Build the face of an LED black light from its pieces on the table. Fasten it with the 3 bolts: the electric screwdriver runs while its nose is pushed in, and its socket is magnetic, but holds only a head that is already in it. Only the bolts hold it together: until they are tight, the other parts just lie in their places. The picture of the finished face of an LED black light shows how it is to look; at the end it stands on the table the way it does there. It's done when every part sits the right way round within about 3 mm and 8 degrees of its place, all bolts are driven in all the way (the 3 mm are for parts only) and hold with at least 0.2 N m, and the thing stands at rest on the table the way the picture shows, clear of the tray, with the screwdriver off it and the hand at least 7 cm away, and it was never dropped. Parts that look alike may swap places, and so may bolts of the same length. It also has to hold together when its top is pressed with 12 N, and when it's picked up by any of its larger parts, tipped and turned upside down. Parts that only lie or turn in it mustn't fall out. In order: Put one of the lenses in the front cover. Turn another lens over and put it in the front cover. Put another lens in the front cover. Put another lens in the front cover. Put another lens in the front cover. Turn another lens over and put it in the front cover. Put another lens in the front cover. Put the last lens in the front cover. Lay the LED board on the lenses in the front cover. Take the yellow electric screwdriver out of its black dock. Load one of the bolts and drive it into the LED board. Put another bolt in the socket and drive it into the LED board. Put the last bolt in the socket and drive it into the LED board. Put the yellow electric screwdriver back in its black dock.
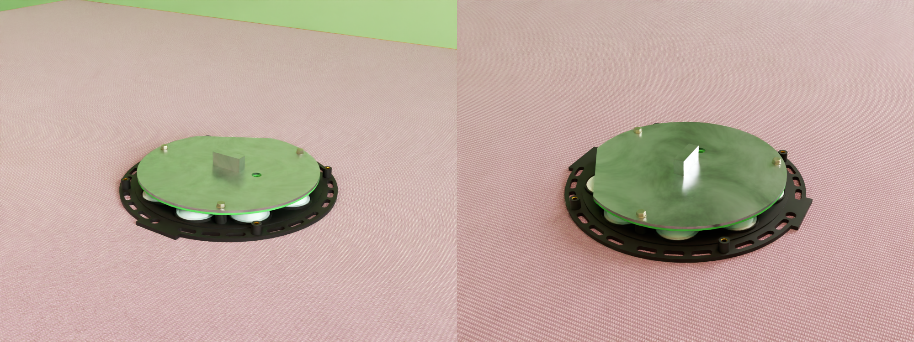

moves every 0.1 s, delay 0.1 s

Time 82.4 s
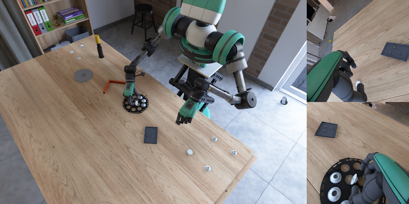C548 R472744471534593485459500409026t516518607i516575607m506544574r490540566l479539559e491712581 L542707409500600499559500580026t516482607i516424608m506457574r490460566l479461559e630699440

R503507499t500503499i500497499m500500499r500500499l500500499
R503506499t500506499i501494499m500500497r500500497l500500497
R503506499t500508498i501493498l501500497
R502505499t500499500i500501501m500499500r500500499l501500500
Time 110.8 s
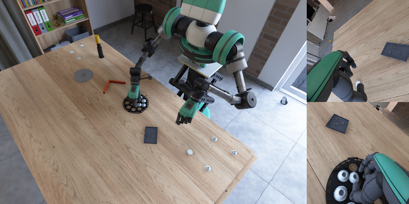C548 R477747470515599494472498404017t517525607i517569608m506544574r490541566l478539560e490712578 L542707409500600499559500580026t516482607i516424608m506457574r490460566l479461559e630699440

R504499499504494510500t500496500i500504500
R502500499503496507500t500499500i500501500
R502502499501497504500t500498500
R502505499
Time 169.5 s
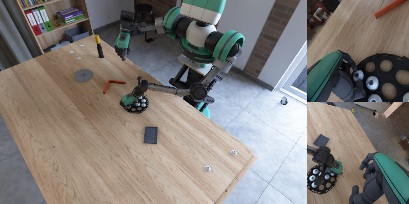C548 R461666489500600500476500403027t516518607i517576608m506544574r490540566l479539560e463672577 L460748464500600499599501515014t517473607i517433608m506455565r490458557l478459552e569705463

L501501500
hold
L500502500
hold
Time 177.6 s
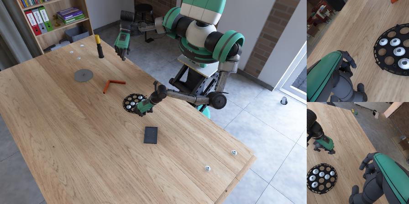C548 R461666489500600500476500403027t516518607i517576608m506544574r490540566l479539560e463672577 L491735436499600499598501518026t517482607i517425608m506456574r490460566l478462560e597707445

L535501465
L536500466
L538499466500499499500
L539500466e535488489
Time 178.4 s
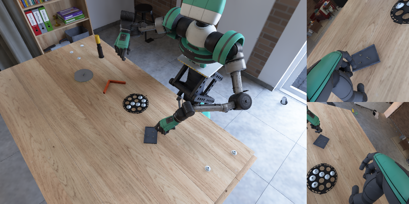C548 R461666489500600500476500403027t516518607i517576608m506544574r490540566l479539560e463672577 L524736407499600499598501520026t517482607i517425608m506456574r490460566l478462560e627698438

L539499464
L538499465500499500500
L537500466
L536500466
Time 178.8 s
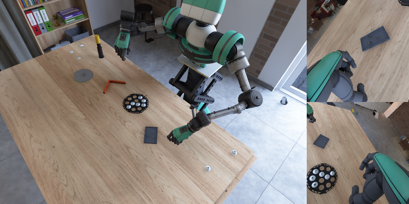C548 R461666489500600500476500403027t516518607i517576608m506544574r490540566l479539560e463672577 L541735392500600500598500521026t517482607i517425608m506456574r490460566l478462560e637692437

L535499465500499499500
L536499466
L537500466500499500500
L538500465500499500500
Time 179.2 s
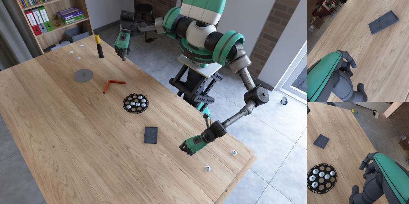C548 R461666489500600500476500403027t516518607i517576608m506544574r490540566l479539560e463672577 L555735379500600500598500522026t517482607i517425608m506456574r490460566l478462560e641688437

L538501465
L535501466500499500500
L530505471
L521512480
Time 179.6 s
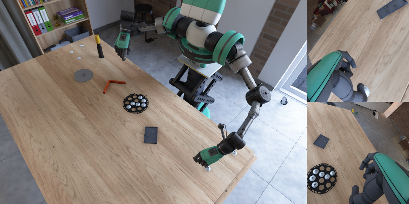C548 R461666489500600500476500403027t516518607i517576608m506544574r490540566l479539560e463672577 L572736363499600500597501523026t517482607i517425608m506456574r490460566l478462560e642686435

L513517488
L506517494
L502514498
L500508500
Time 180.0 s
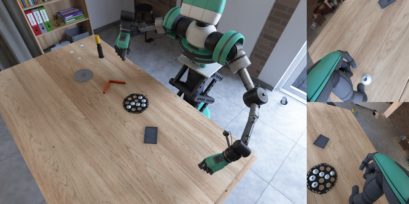C548 R461666489500600500476500403027t516518607i517576608m506544574r490540566l479539560e463672577 L576743360500600500597500523026t517482607i517425608m506456574r490460566l478462560e639688435

hold
L500500500
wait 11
L501503502
L503508504
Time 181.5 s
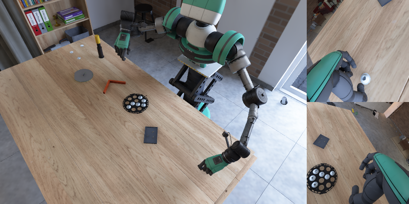C548 R461666489500600500476500403027t516518607i517576608m506544574r490540566l479539560e463672577 L576744360500600500597500523026t517482607i517425608m506456574r490460566l478462560e639689436

L504511504
L502510503
L501509502
L500508501
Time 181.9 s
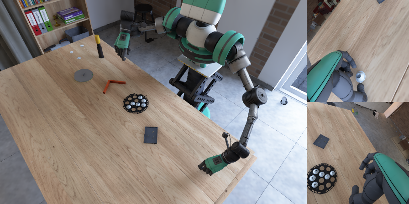C548 R461666489500600500476500403027t516518607i517576608m506544574r490540566l479539560e463672577 L577749361500600500597500523026t517482607i517425608m506456574r490460566l478462560e639690437

L500506500
hold
hold
L500500500i499500500
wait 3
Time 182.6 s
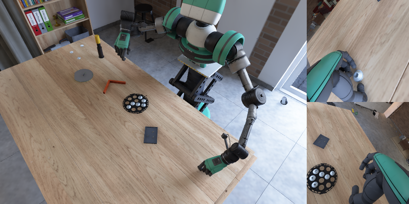C548 R461666489500600500476500403027t516518607i517576608m506544574r490540566l479539560e463672577 L577751361500600500597500523026t517482607i516425607m506456574r490460566l478462560e639691437

hold
Lt500497500i500503500
Li500502499m500500499
Lt500496499i501504499m500500497r500500497l501499498
Lt500497499l501499497
Lt500497499i500503500m500500497r500500497
L500500500i500502500m500500497r500500497l500500497
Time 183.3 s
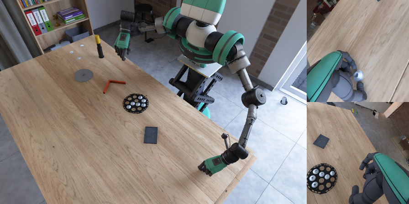C548 R461666489500600500476500403027t516518607i517576608m506544574r490540566l479539560e463672577 L577751361500600500597500523020t517478606i517428607m506456572r490460564l479461558e639691437

Lt500498500m500500497r500500497
L500501500t500498500i500502500m500500497r500500497l500500498
Lt500497500i500503500m500500497r500499498l500499498
Lm500500497r500499498
L500501500t500498500i500503500l500499498
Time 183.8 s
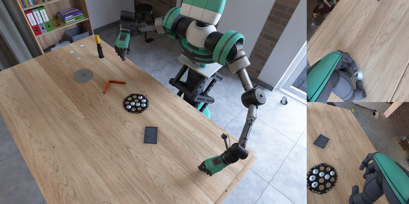C548 R461666489500600500476500403027t516518607i517576608m506544574r490540566l479539560e463672577 L577751361500600500597500523015t517474606i517432607m506456567r490460560l479460554e638691437

Lm500499499r500499499l500499499
Lt501501501i500499501m500500502r500499501l500500501
Lm500500504r500500503l501501503
Lt501500500i500500501m500501505r500501504l501501504
Lt500497499i500503499m500500502r500500502l501500502
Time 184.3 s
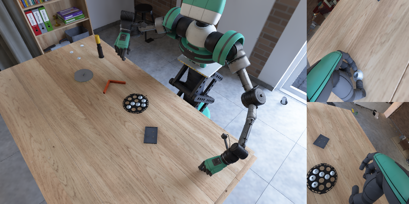C548 R461666489500600500476500403027t516518607i517576608m506544574r490540566l479539560e463672577 L577751361500600500597500523014t517474606i518433607m506456568r490459560l479460555e638691437

Lt500496499m500500499r500499499l500499499
Lm500500497r500500497l500500498
Lm500500497r500500497l500500498
Lm500500497r500499497l500500498
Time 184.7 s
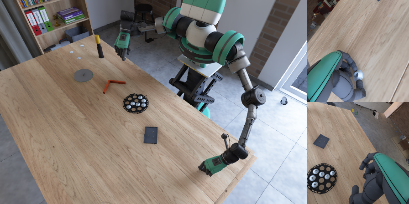C548 R461666489500600500476500403027t516518607i517576608m506544574r490540566l479539560e463672577 L577751361500600500597500523014t517473606i517433607m506456568r490459560l479460555e638691437

Lm500499498l500499498
Lm500499498e494511505
hold
Li501504499
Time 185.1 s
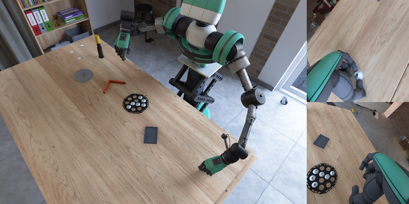C548 R461666489500600500476500403027t516518607i517576608m506544574r490540566l479539560e463672577 L577751361499600500597501523014t517473606i517433607m506455565r490458558l478459552e637694438

L500501501500500499500
hold
hold
Lt501496499
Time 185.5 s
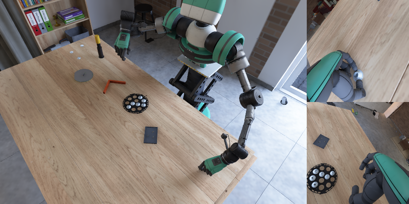C548 R461666489500600500476500403027t516518607i517576608m506544574r490540566l479539560e463672577 L577751361500600500597500523014t517473606i518433607m506455564r490458558l478459552e637694438

hold
L500497500
L500489501
L495478504
L486471512500501500500
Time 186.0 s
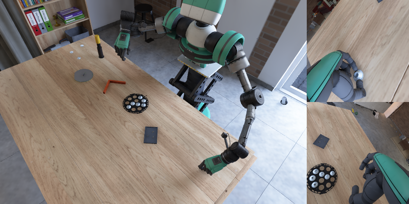C548 R461666489500600500476500403027t516518607i517576608m506544574r490540566l479539560e463672577 L576746362500600500597500523014t517473606i518433607m506455564r490458558l478459552e639692438

L477473522500502500500
L470484530500503500500
L465493535500503500500
L463498536501503500500
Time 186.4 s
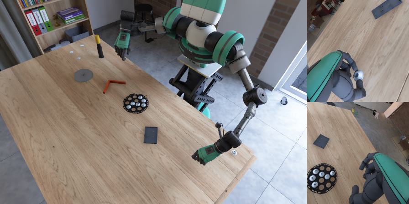C548 R461666489500600500476500403027t516518607i517576608m506544574r490540566l479539560e463672577 L563739373501600499598499520014t517473606i518433607m506455564r490458558l478459552e641692439

L462500536501504500500
L462500536500504501500
L463499535500504501500
L463500535500504500500
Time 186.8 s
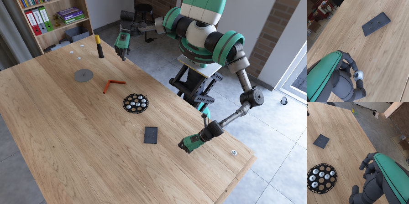C548 R461666489500600500476500403027t516518607i517576608m506544574r490540566l479539560e463672577 L547739389501600500599500514014t517473606i518433607m506455564r490458558l478459552e637696440

L462500535500503500500i500503499
L462500535500503501500
L462500535500504501500
L461500536500504500500i500504499
